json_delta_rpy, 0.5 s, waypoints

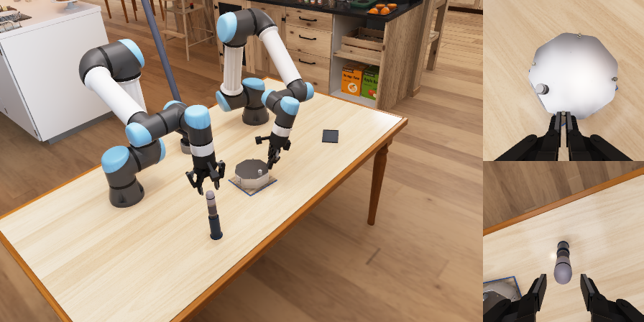R 534 -332 238, 0 0 -100, -34 -94 0, 50. L 477 56 88, -16 -30 -94, -76 64 -7, 6. Camera 1403 -985 1093, -59 56 -58, 72 69 -8

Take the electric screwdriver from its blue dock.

{"right": {"position": {"x": -0.1, "y": -0.5, "z": 0.0}, "rotation": {"roll": 0.2, "pitch": 0.1, "yaw": -0.9}}, "left": {"rotation": {"roll": -0.1, "pitch": 0.6, "yaw": 0.0}, "grip": 0.06}}
